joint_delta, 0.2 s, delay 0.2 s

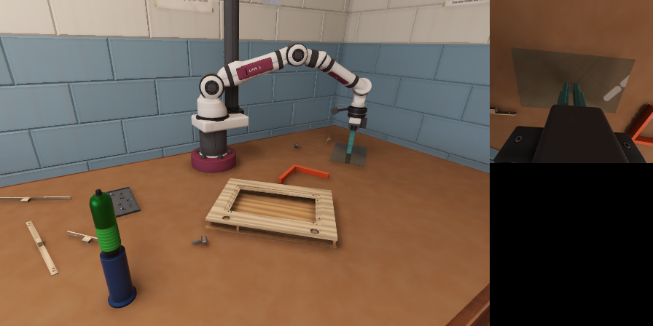R joints -66 64 55 -20 72 10, 224 494 40, 0 0 -100, 58 -82 0, 7. Camera 873 -397 426, -78 48 -40, 52 86 2

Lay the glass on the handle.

R588403637508482522493
